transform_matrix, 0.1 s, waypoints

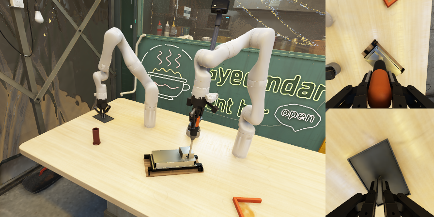R 175 -686 794, 0 0 -100, -81 59 0, 8. L 365 80 1054, 0 0 -100, 99 -14 0, 35. Camera 1173 251 1484, -83 -36 -42, -43 90 8
right matrix: -0.589 -0.808 -0.001 0.175 -0.808 0.589 0.000 -0.686 0.001 0.001 -1.000 0.794; gripper: 0.008
left matrix: 0.144 0.990 0.000 0.365 0.990 -0.144 0.004 0.080 0.004 -0.001 -1.000 1.054; gripper: 0.035

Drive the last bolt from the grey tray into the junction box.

right matrix: -0.582 -0.813 0.001 0.176 -0.813 0.582 -0.003 -0.685 0.003 -0.002 -1.000 0.788; gripper: 0.009
left matrix: 0.144 0.990 -0.001 0.366 0.990 -0.144 -0.004 0.080 -0.004 0.000 -1.000 1.055; gripper: 0.025
